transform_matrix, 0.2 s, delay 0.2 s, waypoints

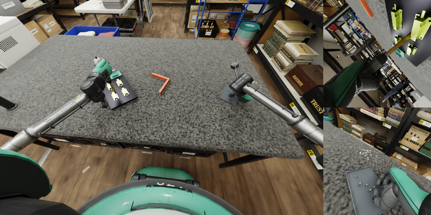R 582 -355 9, 30 5 -95, 18 -98 0, 3, tips 18 34 107, 18 60 108, 6 44 74, -10 40 66, -21 39 59. L 565 380 174, 56 82 -8, -81 57 13, 0, tips 34 -64 103, 20 -39 66, 5 -38 66, -10 -34 62, -22 -32 60. Base. Camera 135 8 510, 55 7 -83, 10 -99 -2
right matrix: 0.938 0.176 0.298 0.582 0.168 -0.984 0.053 -0.355 0.303 0.001 -0.953 0.009; gripper: 0.003; thumb: 0.018 0.034 0.107; index: 0.018 0.060 0.108; middle: 0.006 0.044 0.074; ring: -0.010 0.040 0.066; little: -0.021 0.039 0.059
left matrix: -0.153 -0.813 0.561 0.565 0.010 0.567 0.824 0.380 -0.988 0.131 -0.079 0.174; gripper: 0.000; thumb: 0.034 -0.064 0.103; index: 0.020 -0.039 0.066; middle: 0.005 -0.038 0.066; ring: -0.010 -0.034 0.062; little: -0.022 -0.032 0.060
base: 0.000 0.000 0.000

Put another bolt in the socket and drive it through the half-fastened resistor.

right matrix: 0.937 0.180 0.301 0.585 0.172 -0.984 0.053 -0.355 0.305 0.002 -0.952 0.001; thumb: 0.018 0.034 0.106
left matrix: -0.153 -0.813 0.562 0.564 0.025 0.565 0.825 0.381 -0.988 0.140 -0.066 0.168; thumb: 0.034 -0.065 0.102; index: 0.022 -0.047 0.057; middle: 0.005 -0.045 0.058; ring: -0.010 -0.042 0.054; little: -0.022 -0.040 0.049
